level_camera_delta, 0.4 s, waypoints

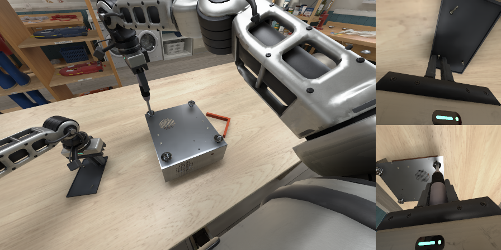R -159 246 451, 11 99 7, -51 0 86, 31. L -356 485 277, 2 100 5, -99 3 -16, 12. Base. Head -27 45. Camera 501, 0 71 71, 100 0 0

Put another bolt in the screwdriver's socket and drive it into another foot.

R499503501500500500470 L500503501500500500488 B500500500
